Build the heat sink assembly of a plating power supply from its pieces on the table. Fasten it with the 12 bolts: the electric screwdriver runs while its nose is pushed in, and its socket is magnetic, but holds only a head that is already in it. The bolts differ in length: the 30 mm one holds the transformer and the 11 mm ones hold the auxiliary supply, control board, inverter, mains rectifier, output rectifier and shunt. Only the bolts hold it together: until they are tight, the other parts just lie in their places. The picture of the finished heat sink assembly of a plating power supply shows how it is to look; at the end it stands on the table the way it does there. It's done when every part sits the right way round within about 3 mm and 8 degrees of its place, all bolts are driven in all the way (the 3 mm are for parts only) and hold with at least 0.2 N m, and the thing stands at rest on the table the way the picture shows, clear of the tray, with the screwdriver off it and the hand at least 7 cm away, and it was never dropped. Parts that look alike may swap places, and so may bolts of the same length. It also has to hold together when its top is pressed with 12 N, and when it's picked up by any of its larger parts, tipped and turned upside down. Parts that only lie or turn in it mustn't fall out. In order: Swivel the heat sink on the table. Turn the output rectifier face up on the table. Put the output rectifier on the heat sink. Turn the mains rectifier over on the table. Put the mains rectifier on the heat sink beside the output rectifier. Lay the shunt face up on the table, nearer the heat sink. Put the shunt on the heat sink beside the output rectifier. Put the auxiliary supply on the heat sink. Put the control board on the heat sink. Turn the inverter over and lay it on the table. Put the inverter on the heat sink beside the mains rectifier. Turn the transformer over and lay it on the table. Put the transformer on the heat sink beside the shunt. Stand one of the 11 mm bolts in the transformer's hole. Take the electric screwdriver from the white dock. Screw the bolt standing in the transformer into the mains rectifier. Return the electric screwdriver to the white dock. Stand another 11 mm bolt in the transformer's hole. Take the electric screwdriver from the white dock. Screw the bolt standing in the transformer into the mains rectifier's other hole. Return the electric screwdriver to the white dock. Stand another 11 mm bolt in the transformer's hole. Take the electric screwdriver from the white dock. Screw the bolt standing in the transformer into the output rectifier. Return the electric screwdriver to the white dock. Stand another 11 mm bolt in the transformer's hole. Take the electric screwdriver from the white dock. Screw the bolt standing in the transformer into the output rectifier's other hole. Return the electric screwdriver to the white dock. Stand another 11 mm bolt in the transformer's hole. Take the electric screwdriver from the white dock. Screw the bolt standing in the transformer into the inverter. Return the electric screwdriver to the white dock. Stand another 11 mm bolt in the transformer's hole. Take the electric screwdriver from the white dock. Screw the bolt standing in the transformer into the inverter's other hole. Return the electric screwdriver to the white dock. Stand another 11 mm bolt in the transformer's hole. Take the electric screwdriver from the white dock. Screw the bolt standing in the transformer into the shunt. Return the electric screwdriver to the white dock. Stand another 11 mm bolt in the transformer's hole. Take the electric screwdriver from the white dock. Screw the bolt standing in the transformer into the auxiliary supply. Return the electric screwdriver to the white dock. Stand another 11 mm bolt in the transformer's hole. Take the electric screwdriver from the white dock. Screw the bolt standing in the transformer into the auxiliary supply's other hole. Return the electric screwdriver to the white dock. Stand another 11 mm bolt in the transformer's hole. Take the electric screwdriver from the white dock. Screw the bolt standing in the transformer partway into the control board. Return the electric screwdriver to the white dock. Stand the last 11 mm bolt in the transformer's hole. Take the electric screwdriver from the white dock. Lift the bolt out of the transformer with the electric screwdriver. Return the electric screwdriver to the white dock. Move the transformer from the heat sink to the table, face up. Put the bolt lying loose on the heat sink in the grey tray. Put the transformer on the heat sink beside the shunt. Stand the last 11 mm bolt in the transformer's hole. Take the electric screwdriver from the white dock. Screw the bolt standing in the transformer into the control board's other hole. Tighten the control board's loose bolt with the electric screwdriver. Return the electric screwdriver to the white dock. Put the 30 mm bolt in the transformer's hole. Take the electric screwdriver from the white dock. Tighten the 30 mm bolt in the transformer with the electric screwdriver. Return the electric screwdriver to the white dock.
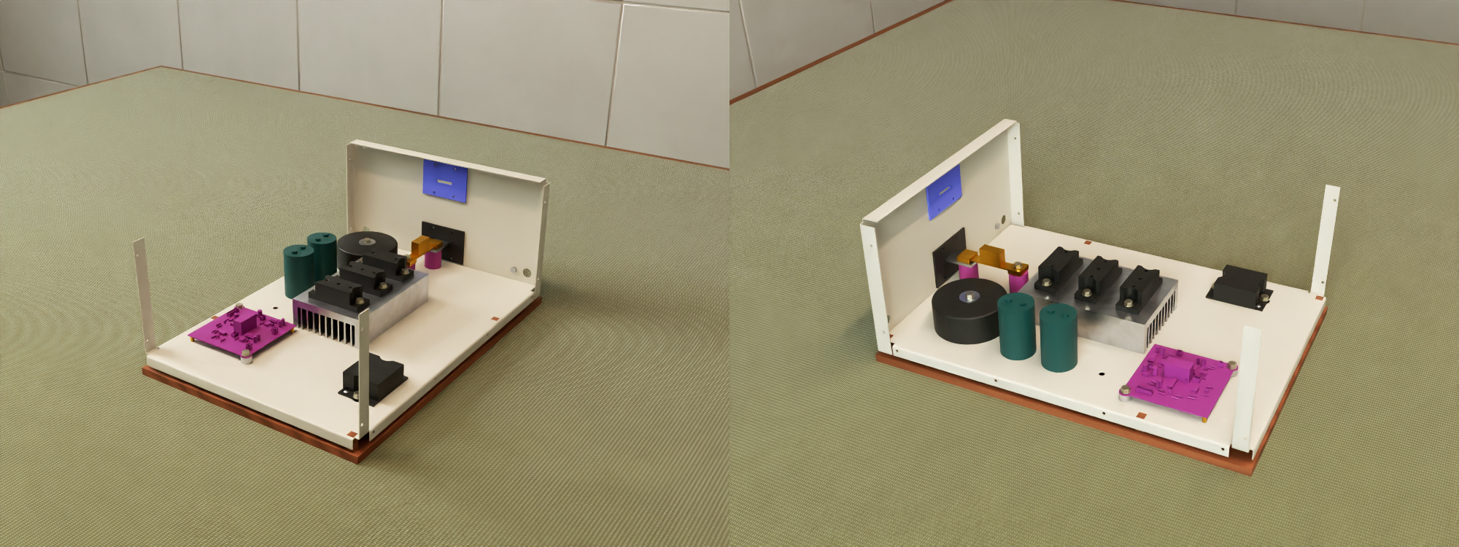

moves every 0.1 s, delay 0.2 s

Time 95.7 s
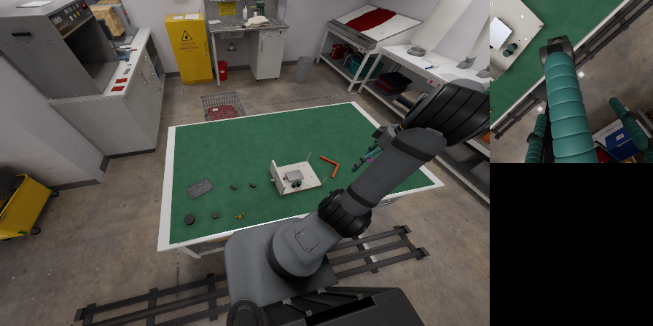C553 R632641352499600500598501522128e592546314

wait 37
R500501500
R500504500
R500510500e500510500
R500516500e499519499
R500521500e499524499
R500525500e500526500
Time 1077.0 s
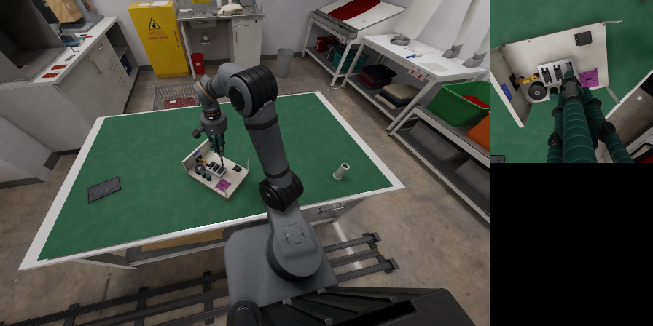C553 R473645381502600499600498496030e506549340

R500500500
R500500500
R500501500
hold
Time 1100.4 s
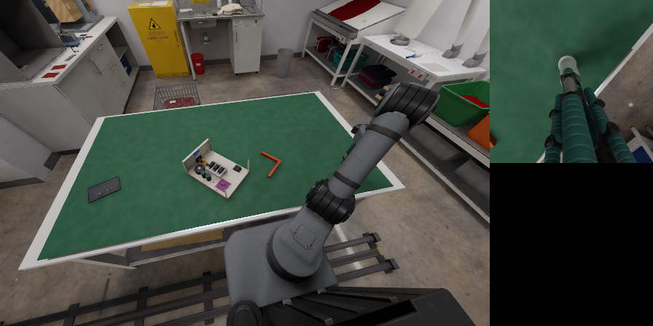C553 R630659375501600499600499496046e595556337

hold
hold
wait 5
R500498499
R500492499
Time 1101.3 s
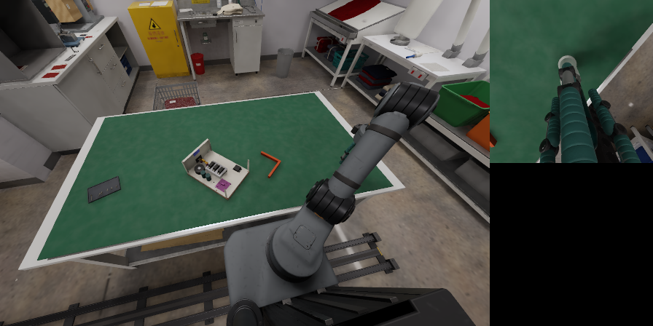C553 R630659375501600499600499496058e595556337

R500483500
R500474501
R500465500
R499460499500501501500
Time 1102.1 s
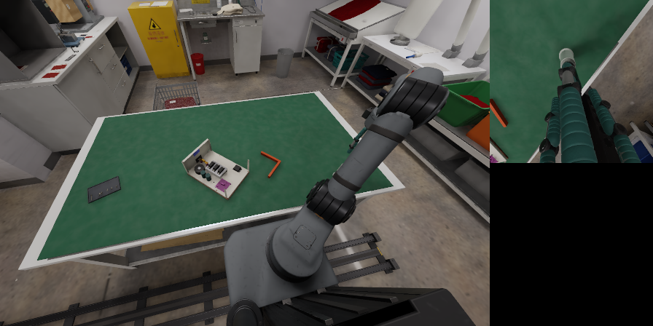C553 R630636374501600500600499493058e591551332

R465482500499531500500e476489494
R458490501499536500500
R455496501500539500500
R454499501500540501500
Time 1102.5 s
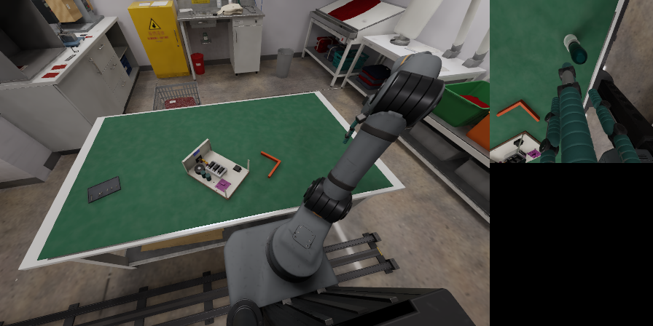C553 R617626375501600500590499456058e582547329

R454499501500540501500
R455499501500540500500
R455500500500540500500
R455501500500539500500
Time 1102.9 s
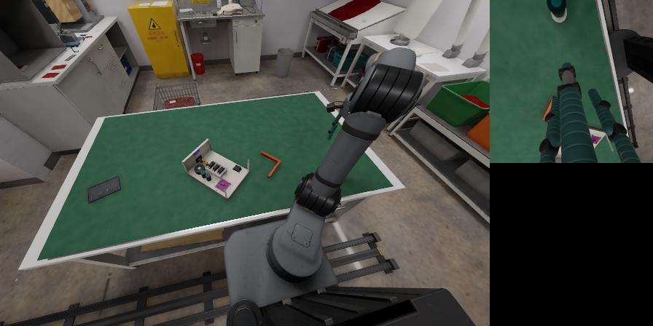C553 R597625375501600499549499413058e567542326

R456503500500539500500
R458506500500538500500
R461509501500534500500
R469510501500527500500
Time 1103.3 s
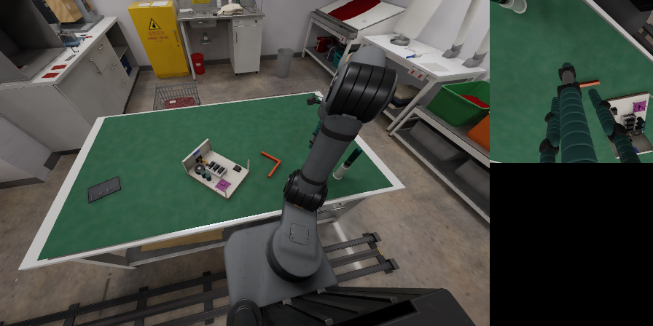C553 R577626375501600499491499400058e553540323

R479509500500519500500
R489506500500510501500
R496502500500504501500
hold
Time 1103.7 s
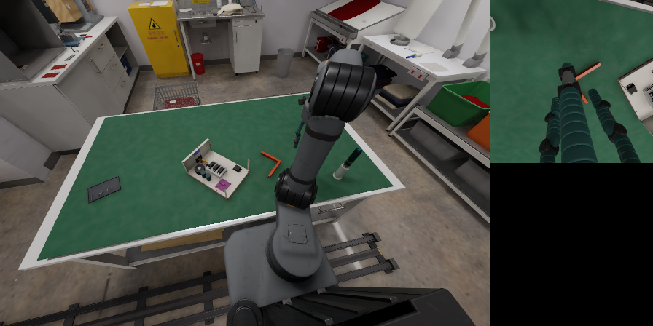C553 R566630375501600499456499410058e545540323

hold
hold
hold
B500505500
B500513500
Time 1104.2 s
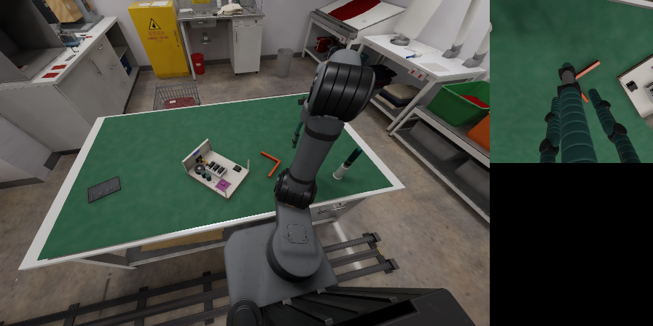C553 R565630375500600499454499411058e544540323

B501523500
B501531500
R498500501 B500539500
B501546500
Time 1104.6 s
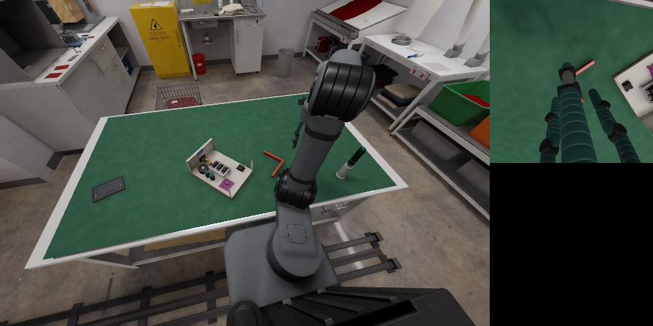C553 R565630375500600499454499411058e546540323

B501552500
B500557500
B501562500
B502565500
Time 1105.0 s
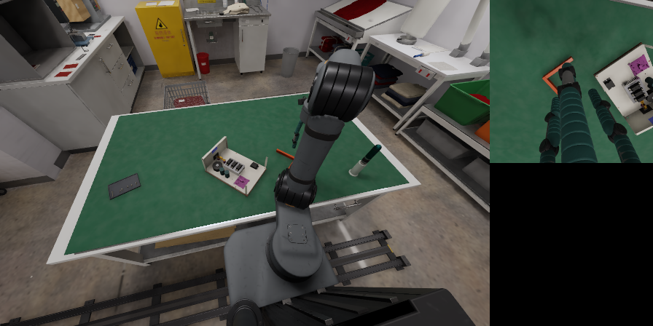C553 R565630375500600499454499411058e547540324

B501568500
B501569501
B501569501
B501567500
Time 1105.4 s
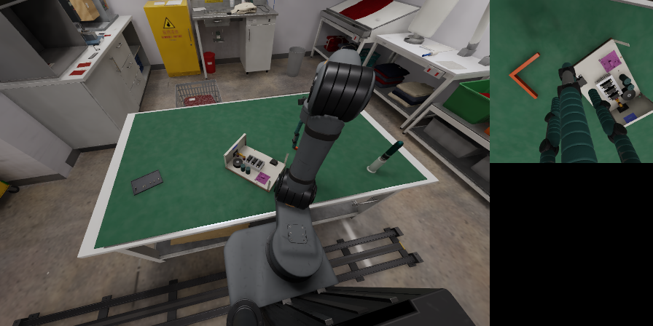C553 R565630375500600499454499411058e548540324

B501565500
B501562500
B501557500
B501552500
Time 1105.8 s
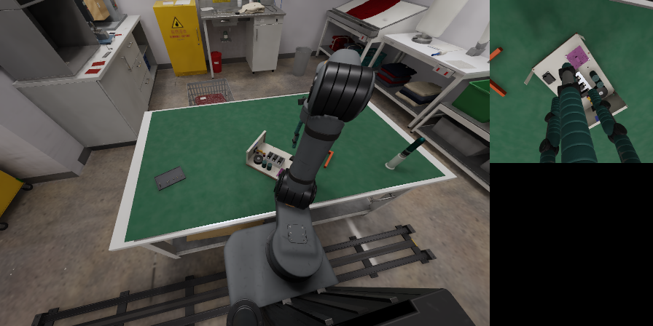C553 R565630375500600499454499411058e548540324

B501546500
B500539500
B500531500
B501522500
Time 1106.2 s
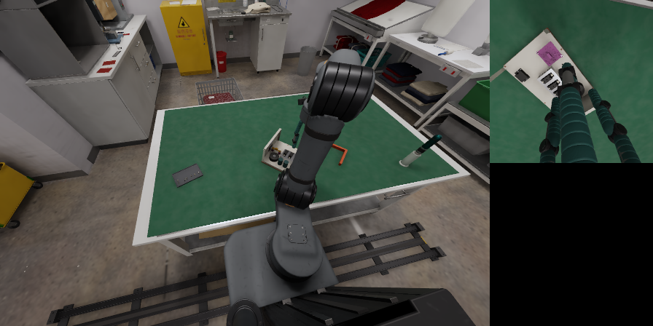C553 R565630375500600499454499411058e547540324

B501514500
hold
hold
hold
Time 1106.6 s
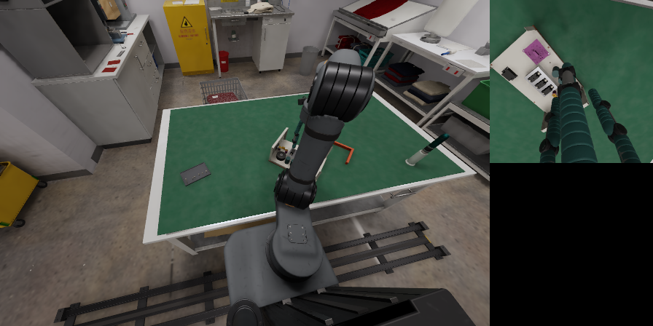C553 R565630375501600499454499411058e545540323

hold
R499500500
hold
hold
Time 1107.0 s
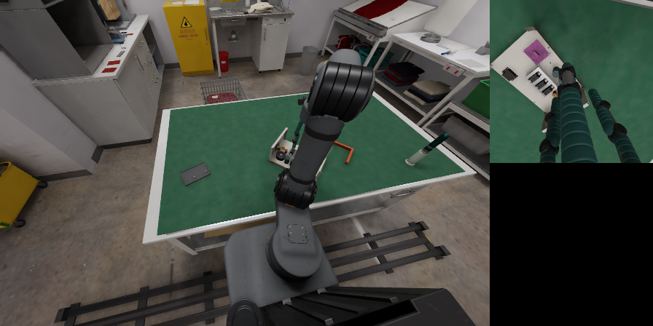C553 R565630375500600499454499411058e544540323

hold
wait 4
R499500500500500500476
R495502500
R489505500
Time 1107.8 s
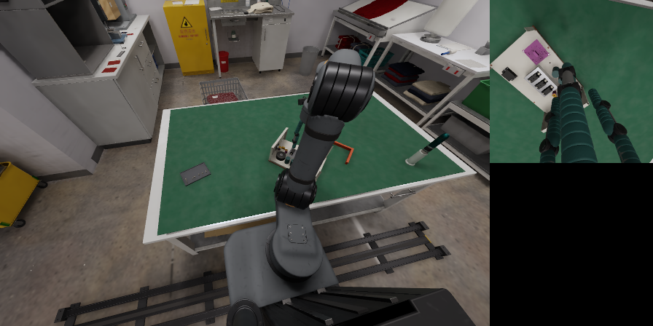C553 R565630375500600499454499411058e544540323

R478509501
R468514501
R460517500
R456518500
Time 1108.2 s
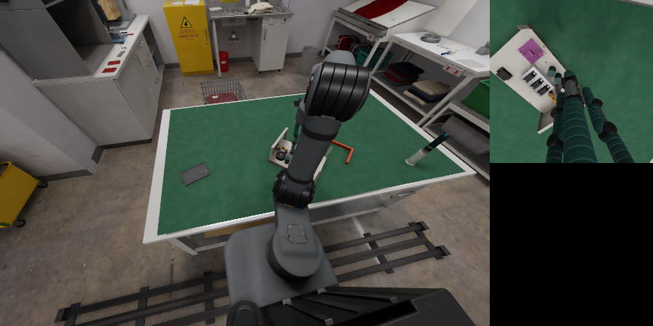C553 R561632375500600499454499411034e542540323

R454519500
R454519500
R455519500
R455519500501500501500
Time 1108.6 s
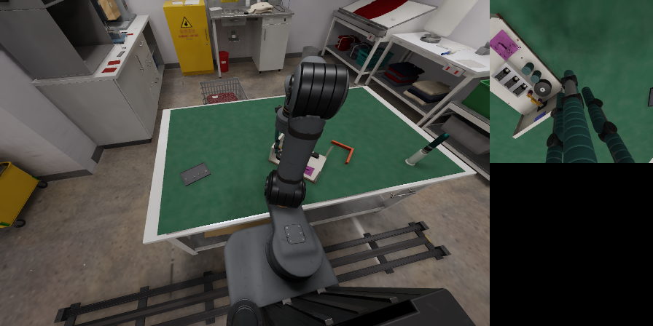C553 R541641375501600498454499411034e533540324

R455519500
R455518501
R456518500
R456519501
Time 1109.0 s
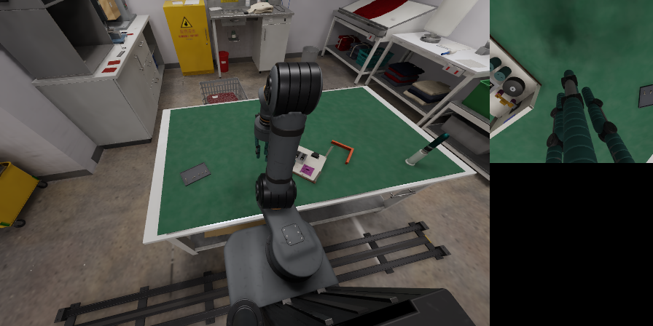C553 R521649375501600498454499411034e523541328

R455519501
R454518502
R454518501
R455520500501500501500
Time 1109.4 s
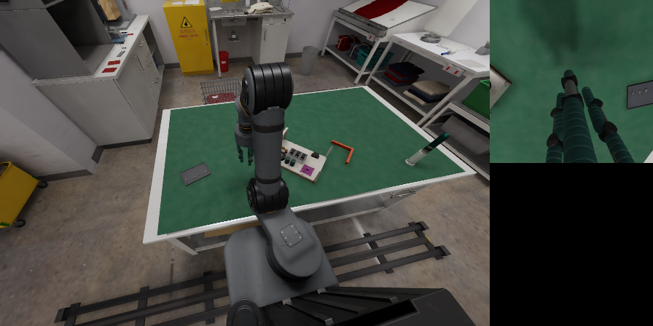C553 R502658375501600498454499411034e511544334

R455520500
R455519501
R455519501
R455519501
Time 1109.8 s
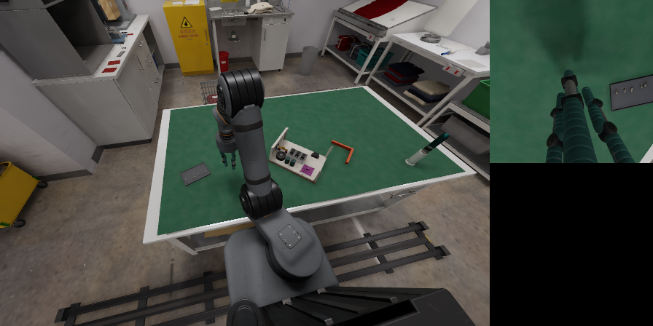C553 R484665375501600498454499411034e498550339

R455519501
R456518501
R459517501
R464515501
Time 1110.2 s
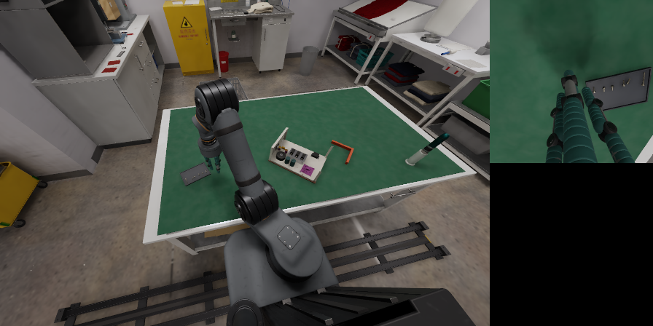C553 R462675376501600498454499411034e483558343

R474511501
R483507501
R492503501
R498501500501500501500
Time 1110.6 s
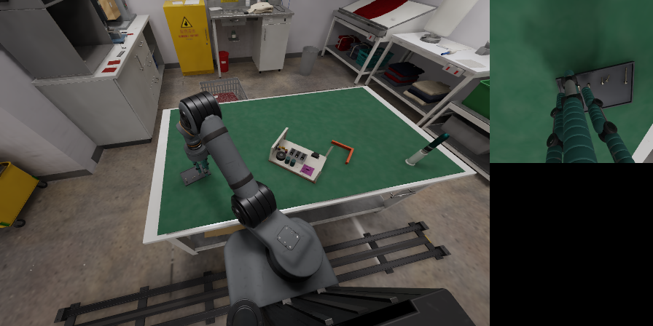C553 R447682376501600498454499411034e472566344

hold
hold
hold
hold
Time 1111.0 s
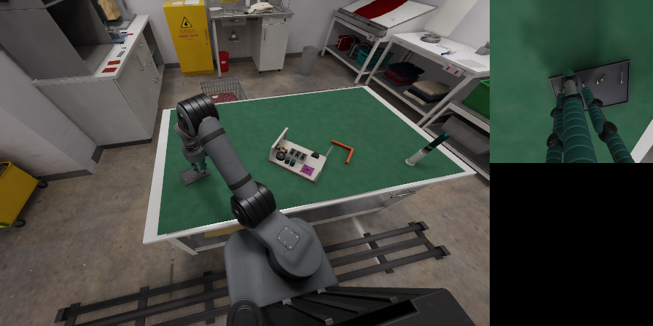C553 R444683376500600500454500411034e471567344

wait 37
R501501499
R504502499500499500500
R507504498
R508505497
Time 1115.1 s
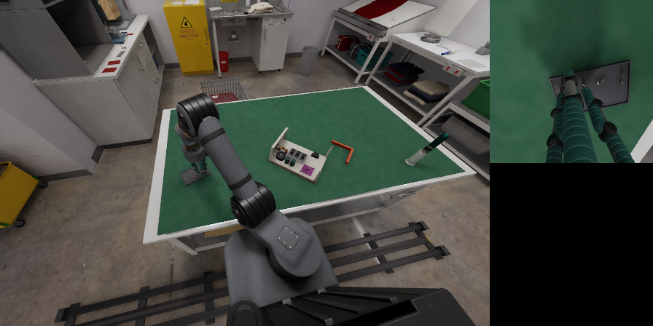C553 R445683376500600500454500411034e471567344

R508506497500499500500
R506506498
R504506499
R502504500
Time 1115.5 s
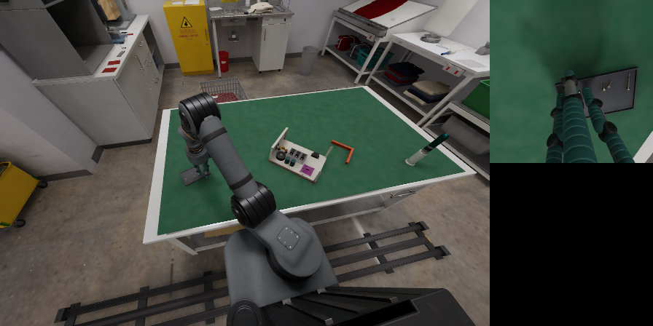C553 R448685375500600500456500410034e472567344

R501503501
R500502502
R500501503
R500500503
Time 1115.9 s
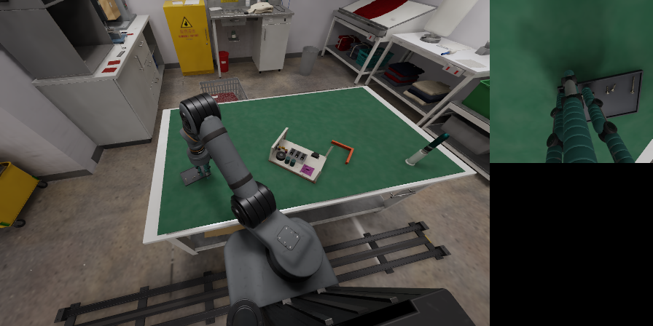C553 R449687375500600500456500410034e472568345

R500500504
R500500505
R501500505
R501500504
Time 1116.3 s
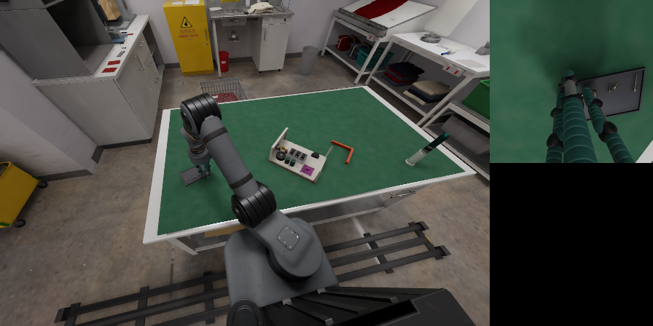C553 R449687376500600500456500410034e472568346

R501500504
R500500504
R500500504
R500499503500501500500
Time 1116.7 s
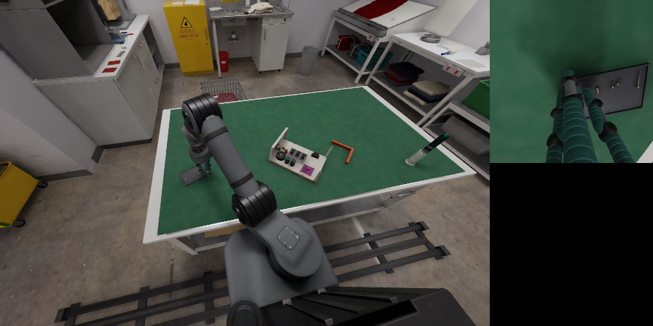C553 R450687378500600500456500410034e473569347

R499496502500503500500
R496494501500506500500
R492492501500510500500
R489492501500513500500
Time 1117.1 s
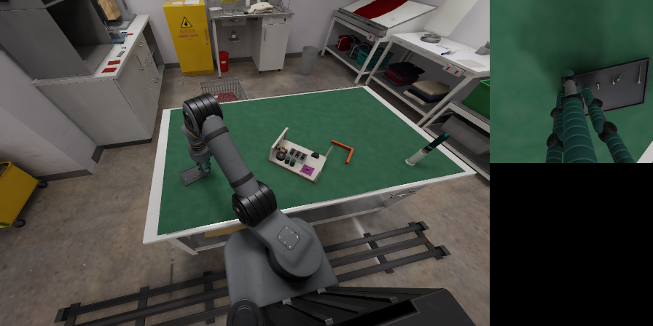C553 R449686379500600500453500412034e473569347

R490494501500512500500
R493496500500509500500
hold
hold
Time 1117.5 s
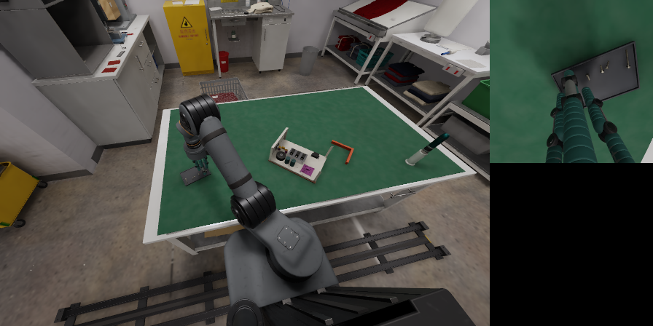C553 R445683380500600499438500421034e472569346

hold
hold
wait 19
R497500497498497499500
R494501494497493498500
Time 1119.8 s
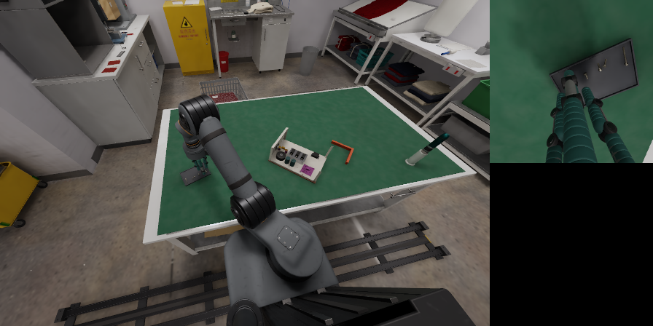C553 R445683380500600500437500422034e471569345

R492502491495490497500
R491501490494488497500
R492501491495489498500
R493501492496492499500
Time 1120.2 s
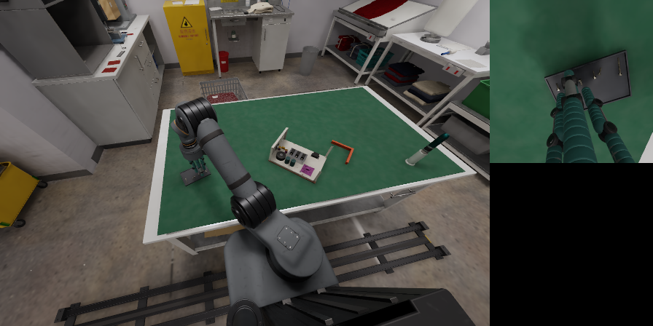C553 R442683377504600494446497416034e469571346

R496501495497496499500
hold
hold
hold
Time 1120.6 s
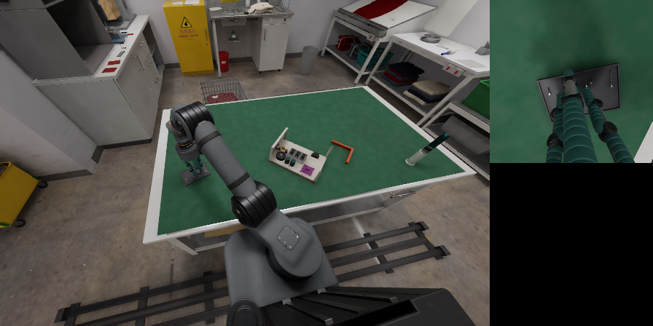C553 R439683374507599489455493411034e466575346

hold
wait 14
R500500500500500500480
R500501500
R500502500
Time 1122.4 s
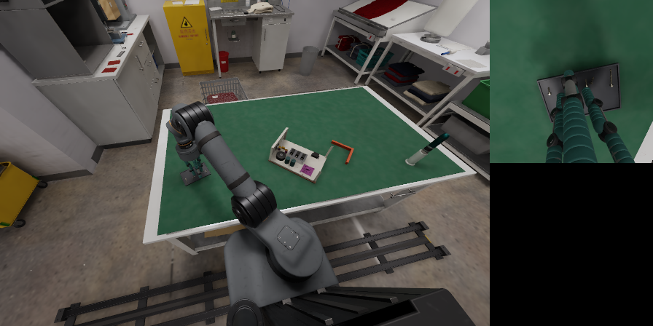C553 R439683374507599489455493411034e466575346

R500503500
R500504500
R500504500
R500505500
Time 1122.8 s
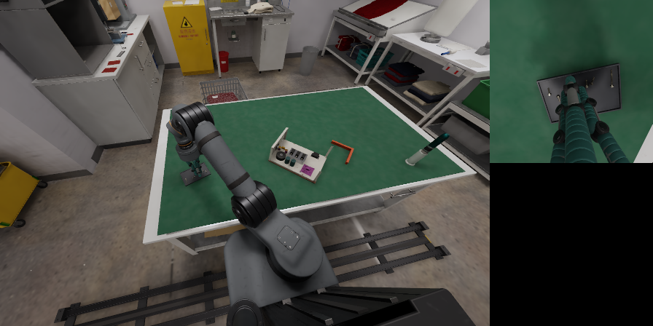C553 R439684374507599489455493411014e466576347

R501505500
R501504500
R500503500
R500503500
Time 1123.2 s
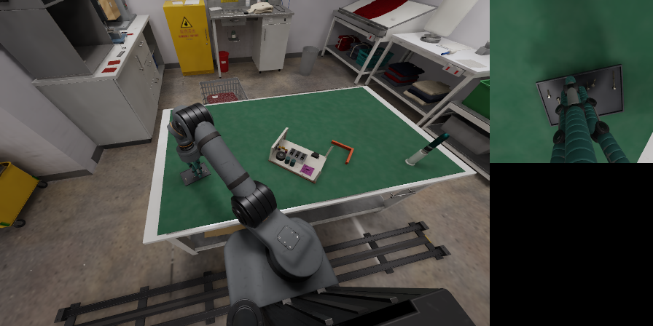C553 R440686374507599489455493411014e466577347

R500503500
R500502500
R500502500
R499502500
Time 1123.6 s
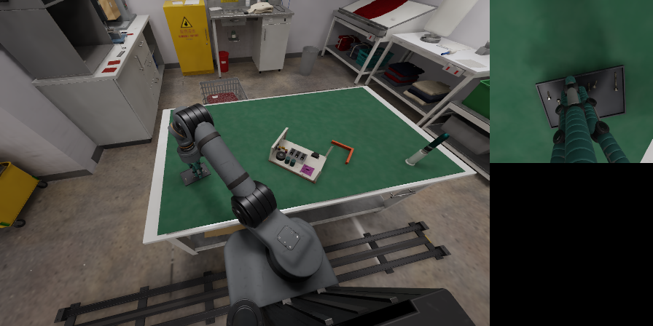C553 R440688374507599489455493411014e465578348

R499502500
R500500500
hold
hold
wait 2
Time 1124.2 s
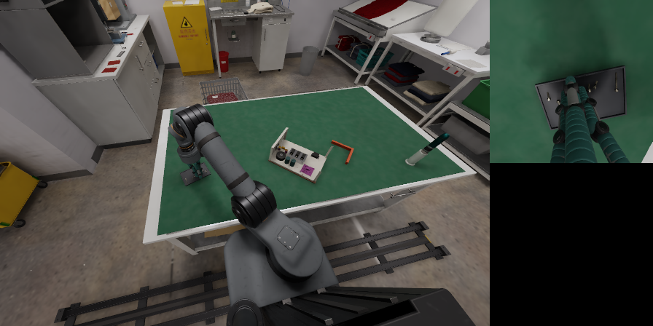C553 R440688374507599489455493411014e465578348

hold
hold
hold
R500500500500500500493
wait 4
R500500500500500500497
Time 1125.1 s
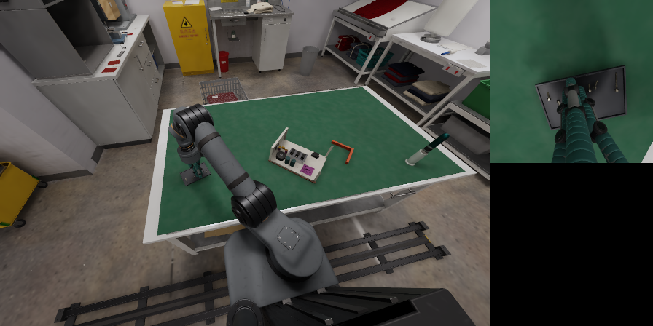C553 R440688374507599489455493411008e465578348

hold
hold
hold
hold
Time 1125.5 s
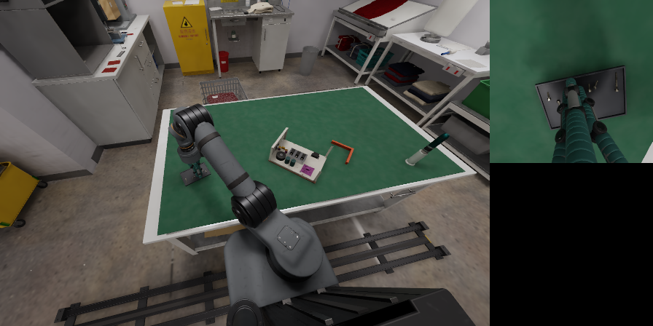C553 R440688374507599489455493411007e465578348

hold
hold
hold
hold
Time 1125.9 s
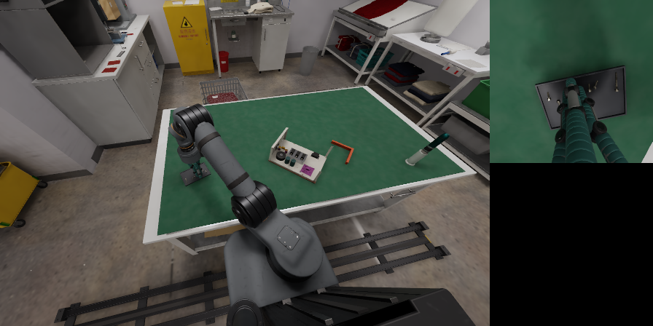C553 R440688374507599489455493411007e465578348

hold
R500500500500500500506
hold
hold
hold
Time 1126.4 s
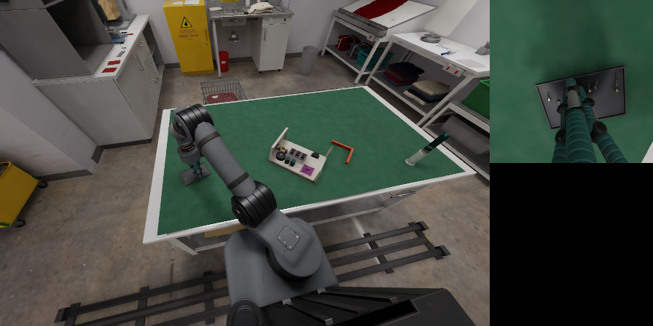C553 R440688374507599489455493411010e465578348

hold
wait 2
R500499500
hold
R500497500
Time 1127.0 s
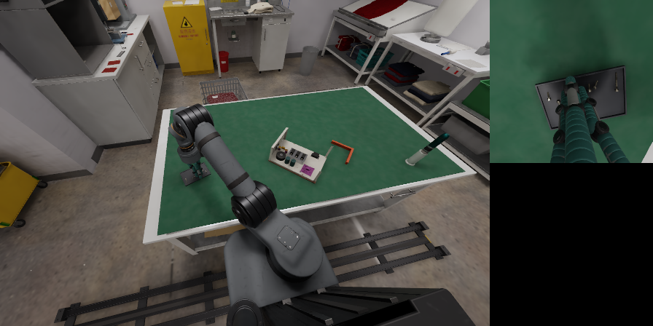C553 R440688374507599489455493411013e465578348

R500496500500500500521
R500495500
R500494500
R500494500
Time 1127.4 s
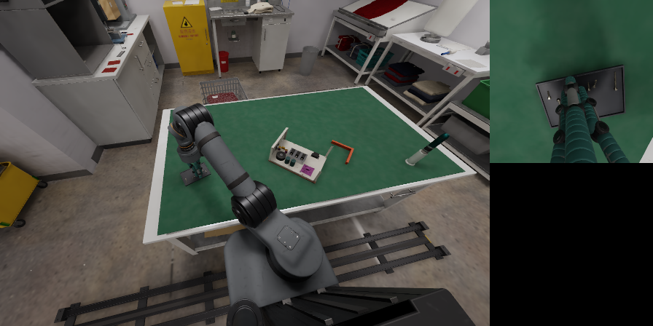C553 R440687374506599489455493411014e466577347

R500494500
R500495500
R500495500
hold
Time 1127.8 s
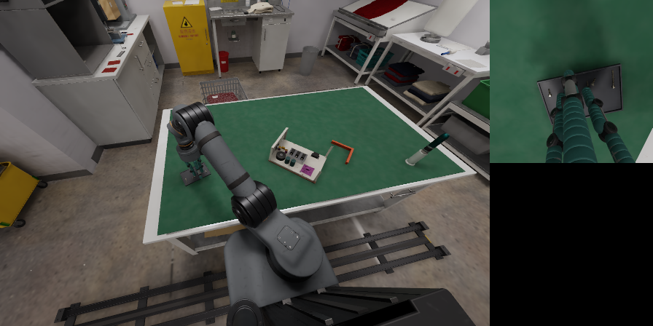C553 R440684374506599489455493411034e466575347

hold
hold
hold
hold
hold
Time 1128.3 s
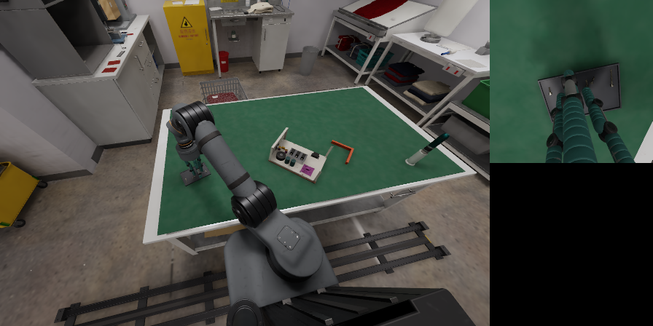C553 R440683374506599489455493411034e467575346

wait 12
R500500500500500500481
hold
R500501500
R499503500
R499505501500501500500
R499505501
